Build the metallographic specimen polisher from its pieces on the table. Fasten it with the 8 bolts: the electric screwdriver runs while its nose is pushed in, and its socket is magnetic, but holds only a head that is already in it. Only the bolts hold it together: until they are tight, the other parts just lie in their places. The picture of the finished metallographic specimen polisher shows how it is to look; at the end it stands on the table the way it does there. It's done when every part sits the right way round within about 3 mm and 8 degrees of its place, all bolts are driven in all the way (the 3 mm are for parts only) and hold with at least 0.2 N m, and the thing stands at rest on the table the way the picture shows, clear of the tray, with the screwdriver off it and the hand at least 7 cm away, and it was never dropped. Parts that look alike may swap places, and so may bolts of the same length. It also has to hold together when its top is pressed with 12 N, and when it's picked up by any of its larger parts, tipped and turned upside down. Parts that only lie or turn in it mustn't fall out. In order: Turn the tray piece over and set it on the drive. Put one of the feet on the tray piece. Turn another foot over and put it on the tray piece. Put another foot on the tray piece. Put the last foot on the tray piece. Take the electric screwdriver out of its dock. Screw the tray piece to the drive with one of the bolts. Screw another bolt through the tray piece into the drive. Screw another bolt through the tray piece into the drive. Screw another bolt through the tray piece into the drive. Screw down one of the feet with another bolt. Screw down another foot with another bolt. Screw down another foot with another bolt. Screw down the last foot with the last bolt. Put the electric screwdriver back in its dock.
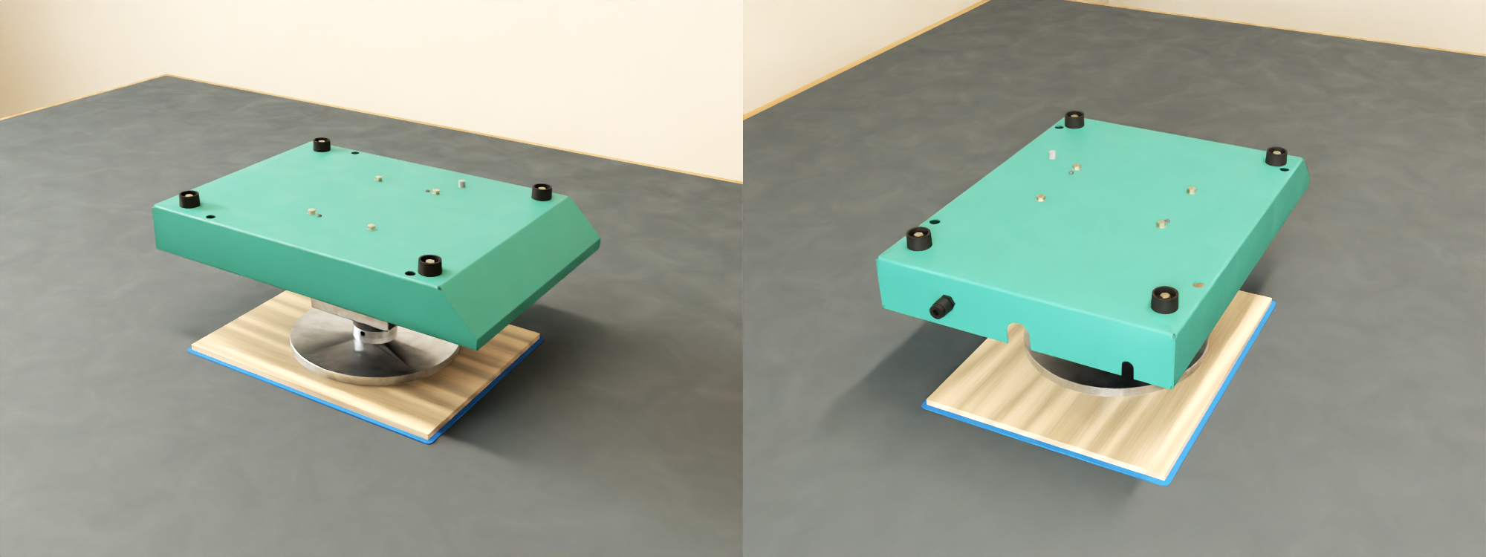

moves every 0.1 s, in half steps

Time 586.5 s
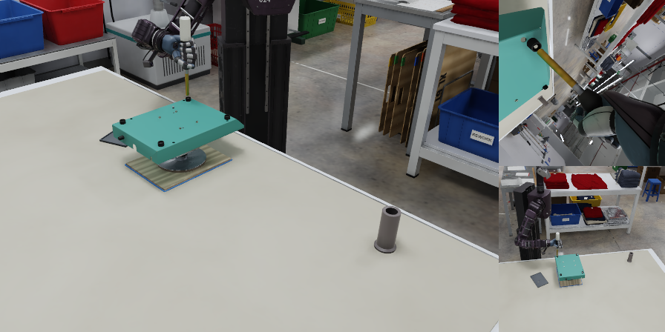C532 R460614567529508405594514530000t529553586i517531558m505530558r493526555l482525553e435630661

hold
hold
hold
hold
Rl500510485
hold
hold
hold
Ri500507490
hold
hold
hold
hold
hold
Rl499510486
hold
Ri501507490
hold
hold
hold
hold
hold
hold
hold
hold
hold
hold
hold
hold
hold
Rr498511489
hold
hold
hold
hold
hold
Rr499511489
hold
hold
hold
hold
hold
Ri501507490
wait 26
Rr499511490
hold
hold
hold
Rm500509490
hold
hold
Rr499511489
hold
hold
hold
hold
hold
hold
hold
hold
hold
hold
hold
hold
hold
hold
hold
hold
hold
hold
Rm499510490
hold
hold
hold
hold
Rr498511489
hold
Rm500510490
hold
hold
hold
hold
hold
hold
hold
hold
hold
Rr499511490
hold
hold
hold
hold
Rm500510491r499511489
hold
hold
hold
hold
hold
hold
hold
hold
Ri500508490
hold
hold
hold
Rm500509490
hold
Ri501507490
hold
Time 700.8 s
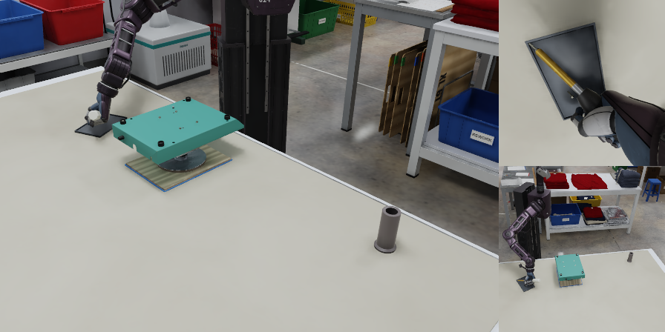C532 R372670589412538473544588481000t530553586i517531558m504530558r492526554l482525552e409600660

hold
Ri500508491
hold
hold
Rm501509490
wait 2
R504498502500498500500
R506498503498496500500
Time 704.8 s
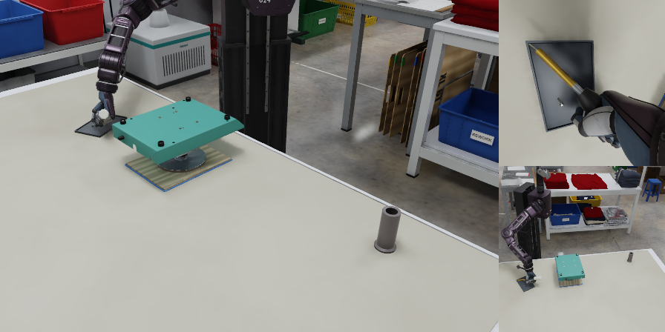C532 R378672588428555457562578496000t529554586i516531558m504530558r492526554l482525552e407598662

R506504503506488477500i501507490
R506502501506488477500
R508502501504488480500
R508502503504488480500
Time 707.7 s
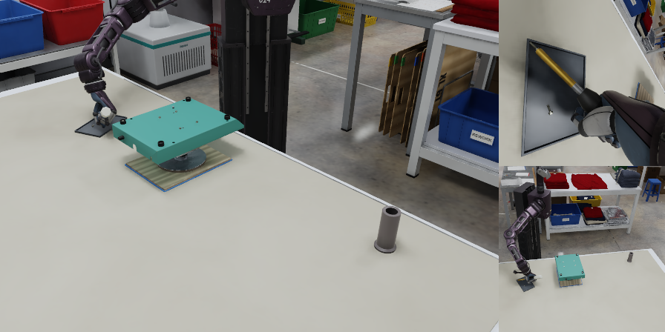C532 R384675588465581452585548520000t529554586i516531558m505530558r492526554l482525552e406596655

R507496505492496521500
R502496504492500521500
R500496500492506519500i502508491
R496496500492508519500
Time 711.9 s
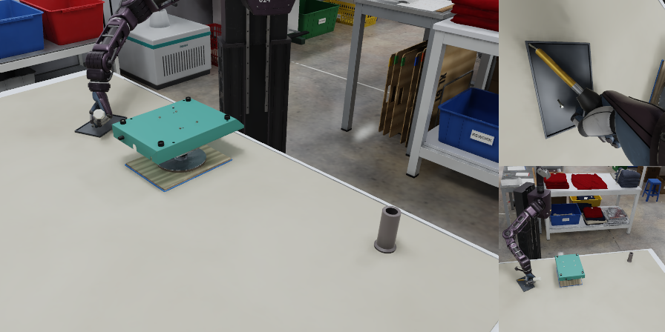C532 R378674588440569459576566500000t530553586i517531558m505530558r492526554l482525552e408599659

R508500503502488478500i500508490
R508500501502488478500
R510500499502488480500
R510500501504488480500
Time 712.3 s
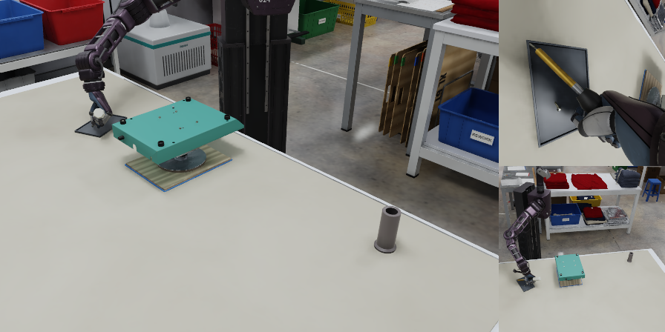C532 R380675588453577457584555507000t529553586i516531558m504530558r492526554l482525552e408600656

R508500503502490482500m500510491l500508486
R506500503501494490500
hold
R502498502498498498500i501508491
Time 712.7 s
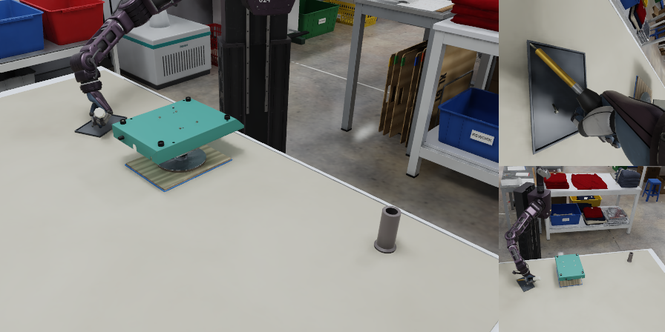C532 R381675588464582456588546513000t529553586i516531558m504530558r492526554l482525552e408600653

hold
hold
hold
Rm500510491
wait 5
Ri502508491
hold
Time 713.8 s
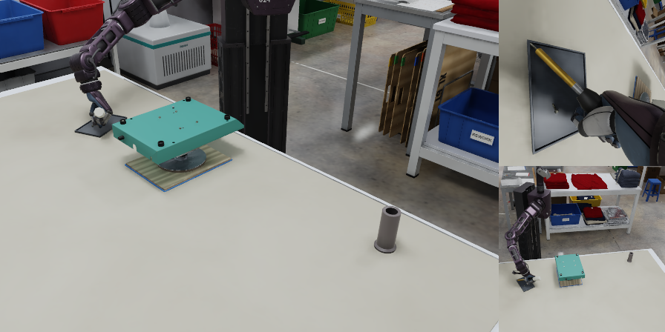C532 R381675588464582456588545513000t529553586i516531558m504530558r492526554l482525552e408600653

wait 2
R502498500i501508491
R504496498
R503492494
R505490491m500510491
hold
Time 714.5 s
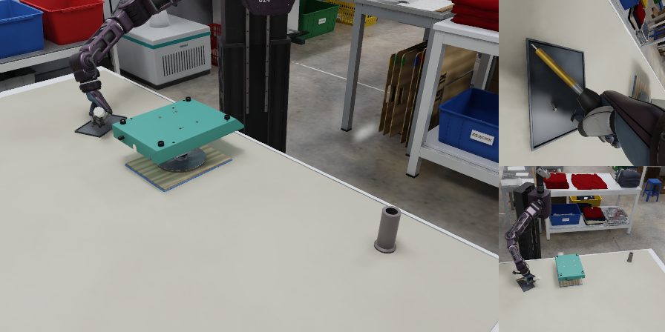C532 R381675587464582455588545513000t530553586i517531558m505530558r492526554l482525552e408600653

hold
hold
Ri500508491
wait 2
Rr499510489
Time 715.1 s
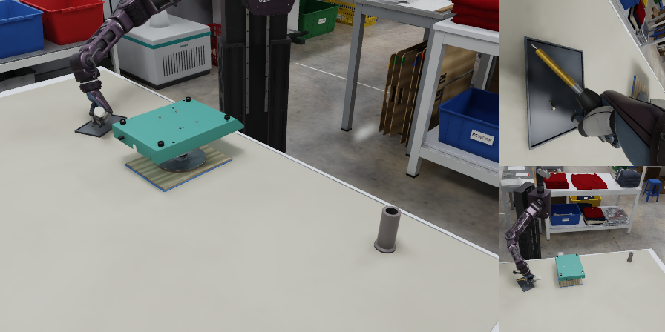C532 R381674587464582455588546513000t529553586i516531558m505530558r492526554l482525552e408600653

hold
Rl501509487
hold
hold
Rr499511490
hold
Ri501508491l500508487
hold
hold
hold
Rl500508487
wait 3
Rr498511490
Rl499508487
hold
Ri502507490
hold
hold
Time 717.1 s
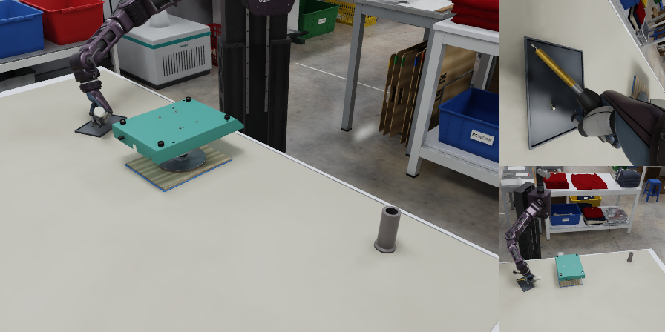C532 R381674587464582455588546513000t529553586i517531558m505530558r492526554l481525552e408600653

hold
Rl500509487
Ri501508491
hold
Rr499511490
hold
Ri500508491l500509487
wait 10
Ri501508490
hold
hold
hold
hold
hold
hold
hold
Rm500509490
Ri502508491
Rl500509488
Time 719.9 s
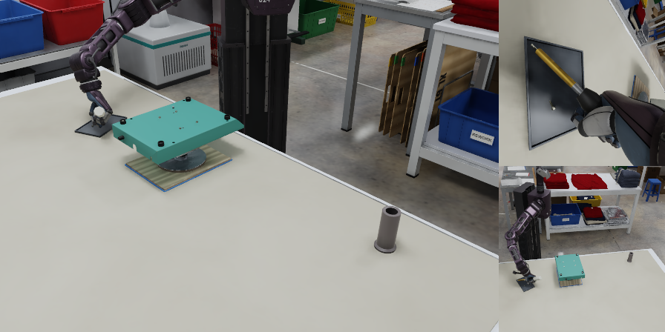C532 R381674587464582455588546513000t529553586i517531558m505529557r492526554l482525552e408600653

R502486500
R504470498r499511491
R511450489494498497500
R518436480485494493500
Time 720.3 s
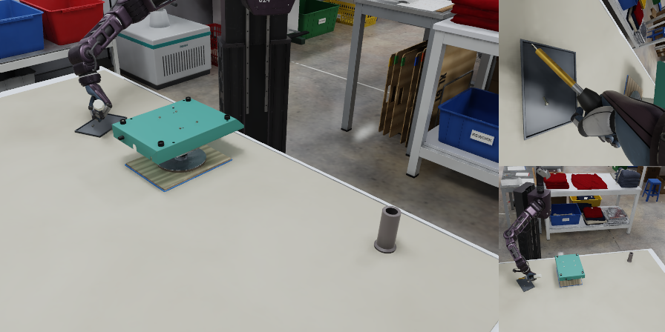C532 R383667585466581452589545512000t530553586i517531558m505530558r493527554l482526552e407598655

R525426470475490490500i501508490l500508487
R531422463469490489500
R536420457465490487500m499510491
R538424454463490487500i500508491r499510490
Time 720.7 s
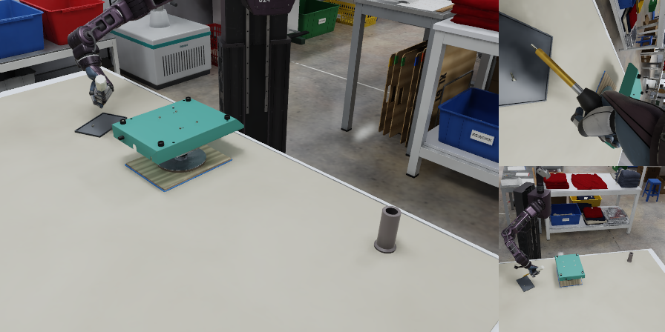C532 R388653577475571435591541510000t530553586i517531558m505530558r493527554l482526552e407597660

R540426450459490488500
R539428448457492488500
R537428448455496488500
R537428446453498490500m500510491
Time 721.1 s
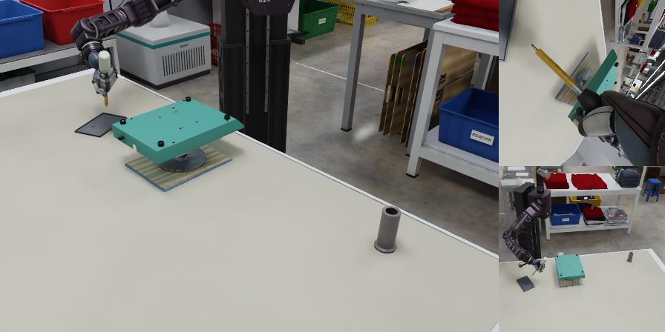C532 R397634564485545412594534501000t529554586i516531558m504530558r493527554l482526552e410603661

R541428446453500490500
R541430446455504490500r498510490l499508487
R543430444457508490500
R543430444457512490500i501507490
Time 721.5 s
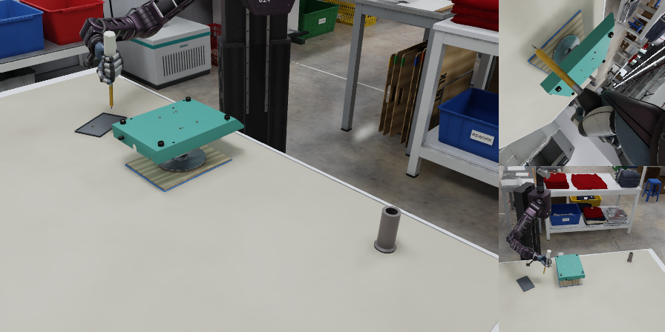C532 R405618552483515403596526487000t529554586i516531558m504530558r492527554l481526552e415611658

R543430442459516492500
R543434440463520491500
R544438436467524491500l500508487
R548442433475526490500e514514455
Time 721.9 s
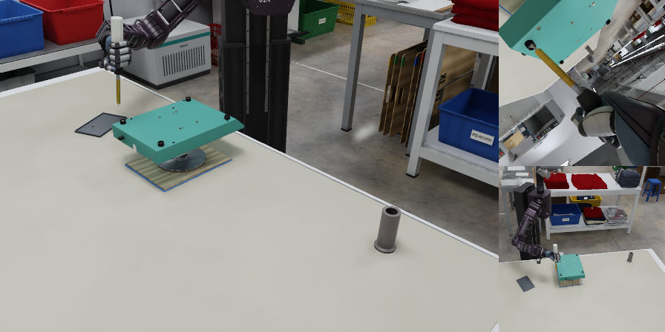C532 R413604538467491406593514466000t529554586i517531558m504530558r492527554l481526552e420618651

R552448431483526489500r499510490
R556454431491522491500e514504434
R558464430499516492500m501510491
R563476424507510491500
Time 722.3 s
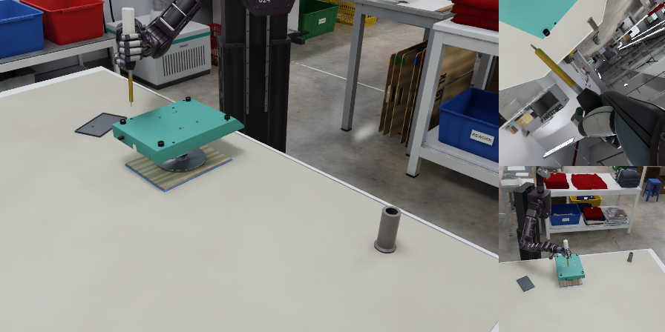C532 R424596523454489412588505453000t529553586i517531558m505530558r492526554l481526552e426621637

R565490424515504493500
R568502426522494496500r500510490
R564516432522486498500l501508486
R561536440520480500500m499510491
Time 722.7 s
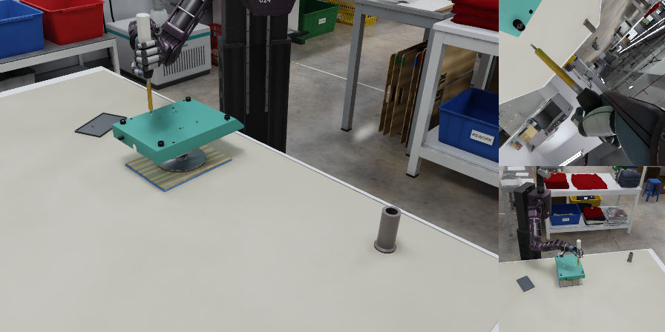C532 R436597509457500410590508457000t529553586i517531558m505530558r493526554l482525552e436620618

R552550453516480503500
R537556470512484503500
R523552484508488501500
R512542495
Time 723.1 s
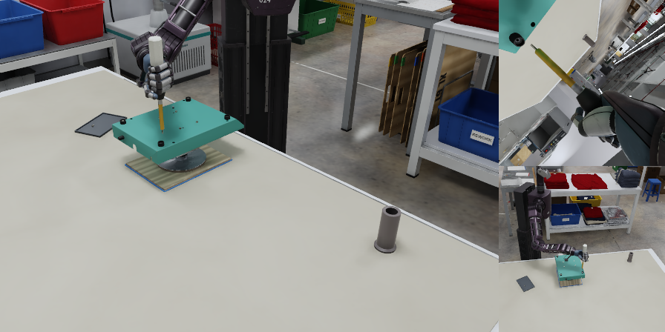C532 R445609500468507406594513469000t529553586i517531558m505530558r493526554l482525552e437617613

R504526502
R502512504i501508491r498511490
R500502504
R500498504502500500500l500508487
hold
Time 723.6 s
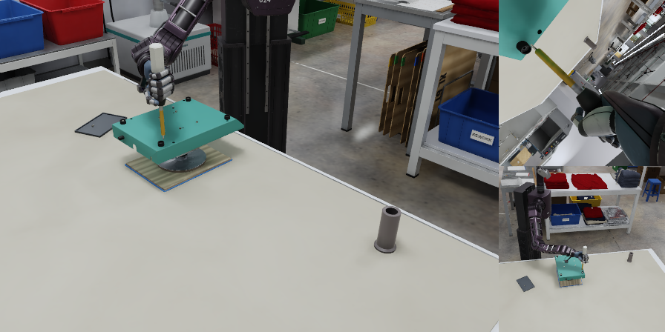C532 R445612500468508405594513470000t529554586i517531558m505530558r492526554l482525552e437618613

hold
hold
hold
hold
hold
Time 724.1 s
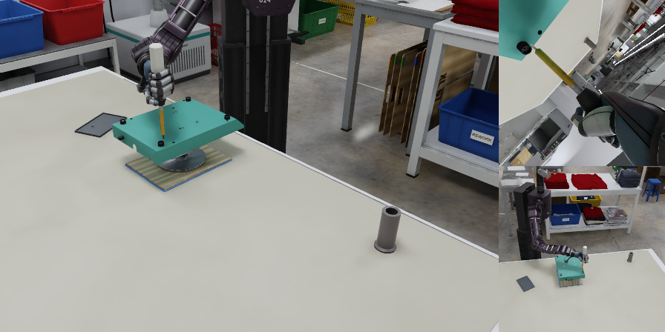C532 R445612500468508405594513470000t529554586i517531558m505530558r492526554l482525552e437618613

Rr499511490
hold
Ri502508491
hold
hold
hold
Ri501508491
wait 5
R502498500
R500498498
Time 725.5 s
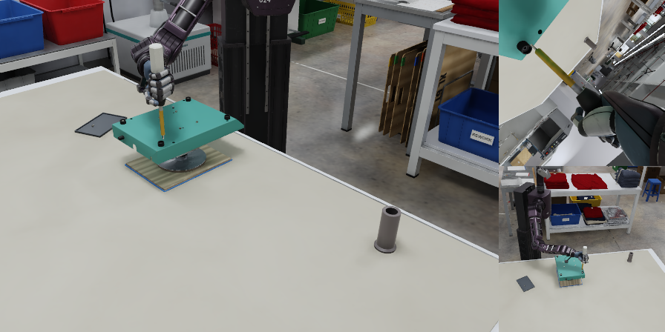C532 R445612500468508405594513470000t530553586i517531558m505530558r492526554l482525552e437618613

R498498496
R497496494i500508491
R497498494m500510491r499511491
R498498496
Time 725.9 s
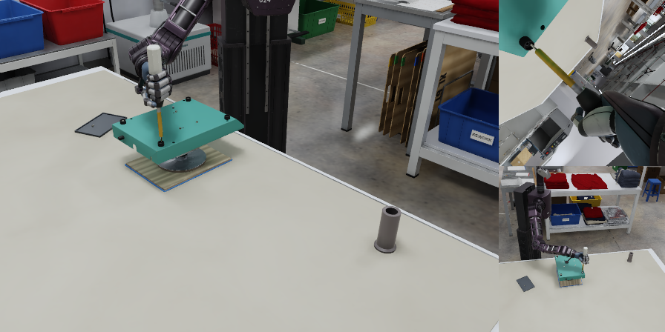C532 R444612499468508405594513469000t529553586i516531558m505530558r492526554l482525552e438617612

R500500498
R500500500
R500502502
R500502504
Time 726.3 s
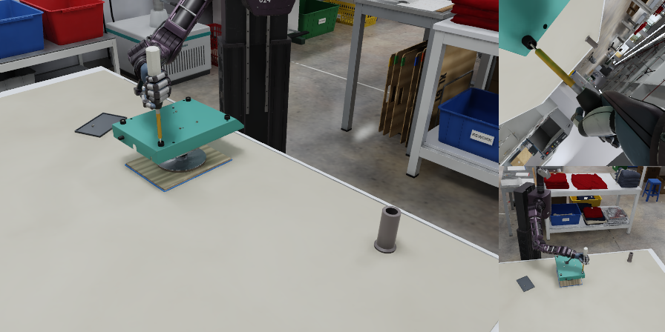C532 R443613498468508405594513470000t529553586i516531558m505530558r492527554l482525552e438617611

R502502504
hold
R502500502
R502500502i501508492
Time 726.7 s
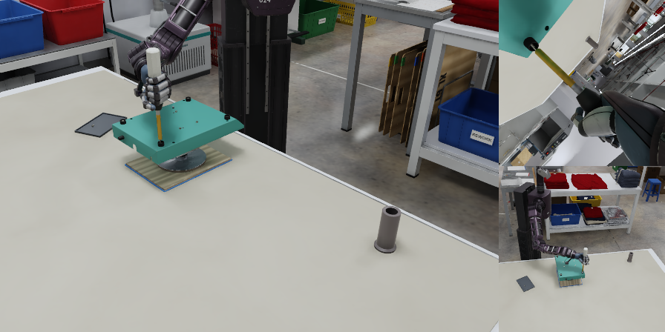C532 R443614498468508405594513470000t529553586i516531558m505530558r492527554l482525552e438617611

hold
R504498502
R504500502r499510490
hold
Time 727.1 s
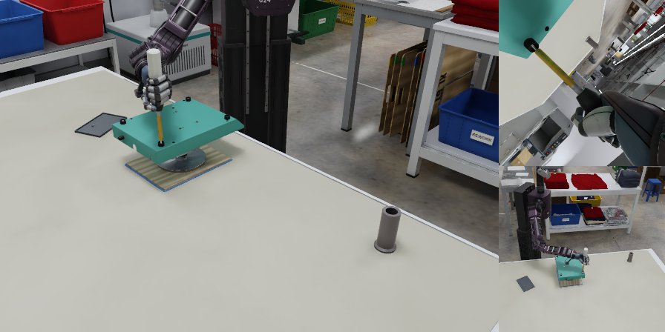C532 R444614498468508405594513470000t529554586i516531558m505530558r492527554l482525552e438617611

R502498502
Ri502508491
hold
R500498502
R500500502i501508491
hold
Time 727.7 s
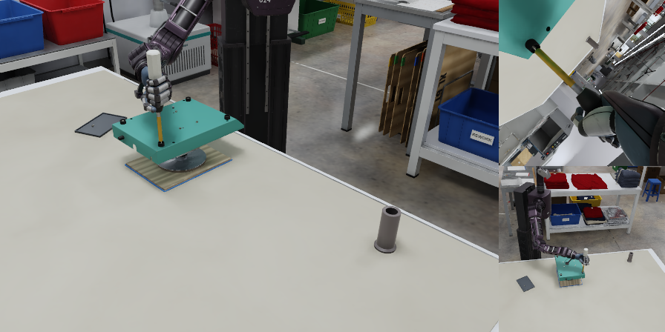C532 R444615498468508405594513470000t529554586i517531558m505530558r492526554l482525552e438617611

hold
R502496504
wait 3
R500498504
hold
R500500504
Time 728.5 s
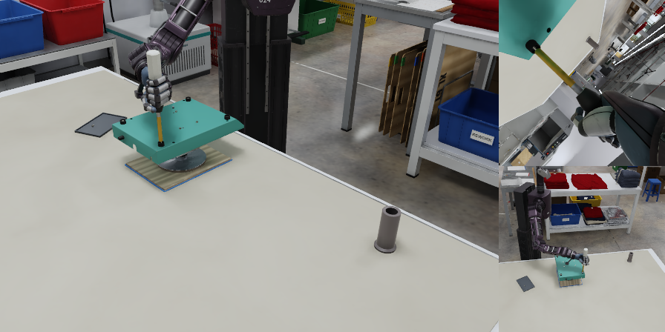C532 R444615498468508405594513470000t529554586i517531558m505530558r492526554l482525552e438617611

hold
R502500504l501509488
Ri500508491
R502500502
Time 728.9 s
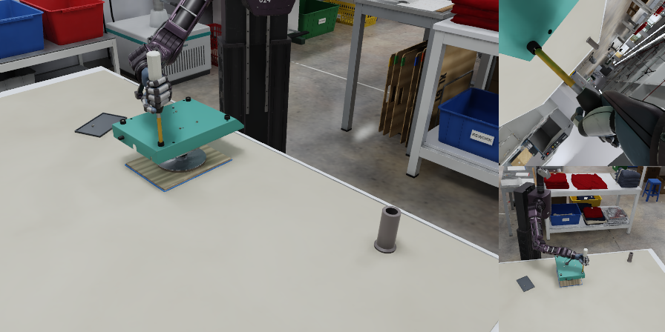C532 R444615498468508405594513470000t529554586i517531558m505530558r492527554l482526552e438617612

Rl500508487
R504500502
hold
R502500502
Ri501508491
hold
Rl500508487
hold
R502502502
hold
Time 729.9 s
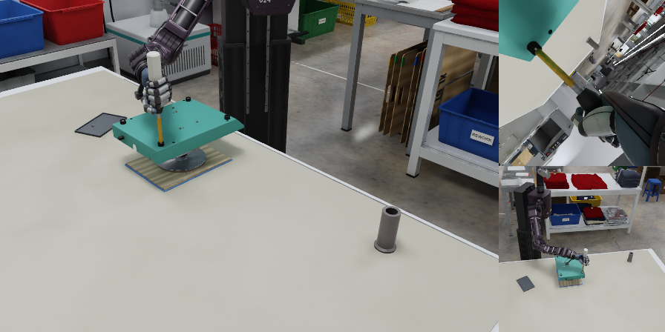C532 R444616498468508405594513470000t529554586i516531558m505530558r492527554l482526552e438617611

R504504502
hold
R502504502i502507490
R502504502
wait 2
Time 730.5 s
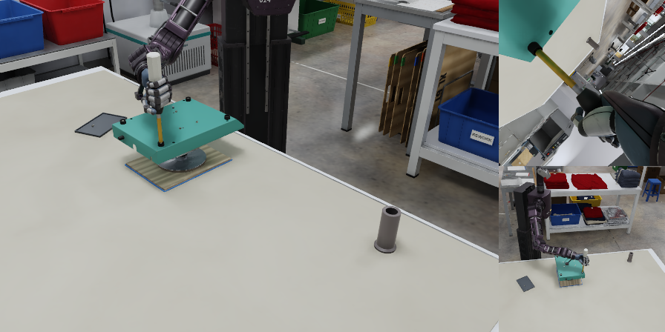C532 R444616498468508406594513470000t530553586i517531558m505530558r492527554l482526552e438617611

R504506502
Rr498510490
Ri501508491
hold
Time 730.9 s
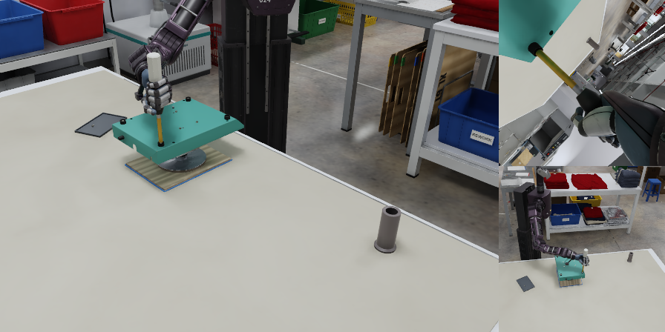C532 R444616498468508405594513470000t530553586i517531558m505530558r492526554l482526552e438617611

hold
hold
R502506502
Rr499511490l499508487
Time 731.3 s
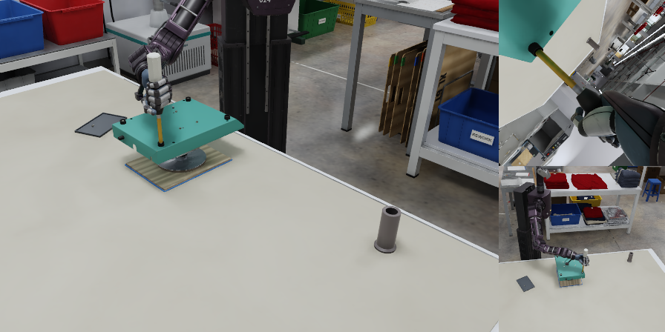C532 R444616498469508405594513470000t529553586i517531558m505530558r492526554l482526552e438617611

hold
hold
Rr500511490l500508487
hold
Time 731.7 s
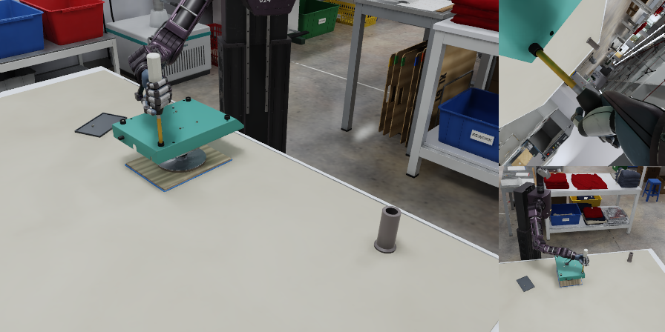C532 R444616498469509405594513470000t529553586i517531558m505530558r492526554l481526552e438617611

hold
hold
Ri500508491
hold
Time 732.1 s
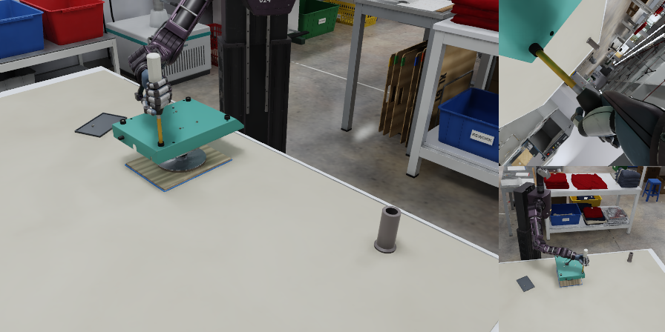C532 R444617498469509405594513470000t529553586i517531558m505530558r493527554l481526552e438617611

R504506502l501508486
hold
Ri501508491
R502506502r498510490
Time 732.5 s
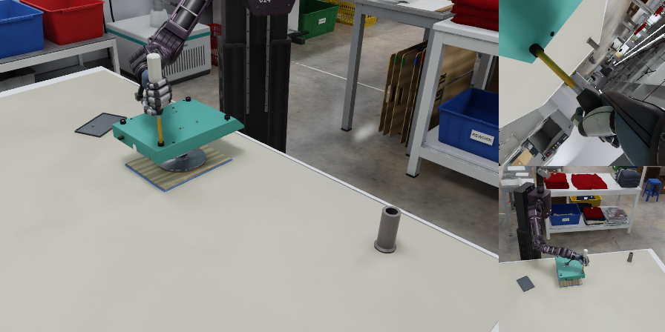C532 R444617498469509405594513470000t529553586i516531558m505530558r493527554l482525552e439617611

hold
hold
R504506502
hold
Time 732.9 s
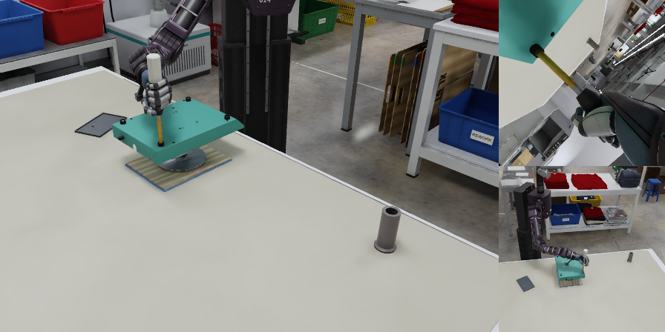C532 R444617498468509405594513470000t529553586i516531558m505530558r492526554l482525552e439617611

R504506502
Ri502508491
hold
R502508502
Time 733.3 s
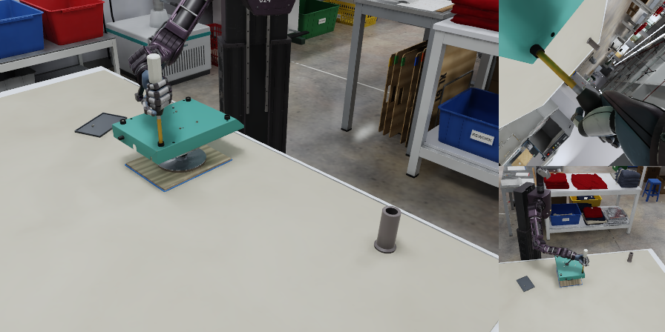C532 R444617498469509405594513470000t529553586i517531558m505530558r492526554l482525552e439618611

Rr500511490
R504506502
Ri501508491
hold
